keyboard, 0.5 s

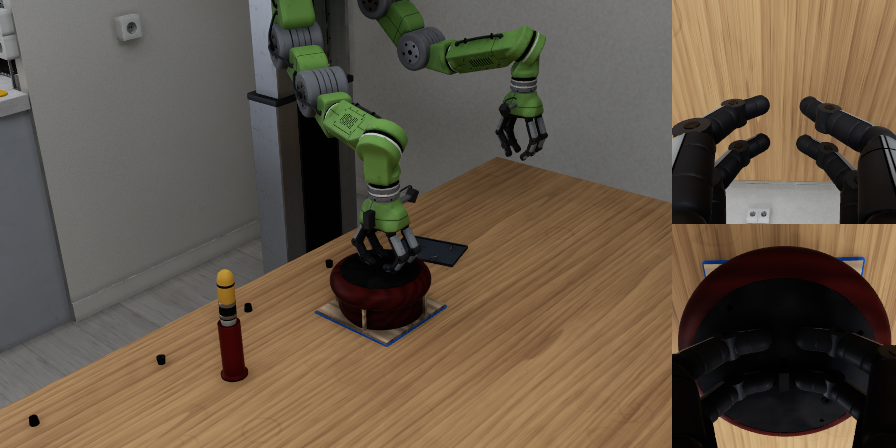R 64 796 1456, 2 100 3, 73 1 -69, 17, tips 18 -16 130, 18 16 130, -18 16 129, -18 -16 130. L 407 753 1926, 0 100 0, -72 1 69, 24, tips 18 20 146, 18 -20 147, -18 -20 147, -18 19 146. Base. Camera 883, -2 43 90, 100 4 0

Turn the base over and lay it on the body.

R> r10 thumb 1 -1 -1 middle 0 1 1
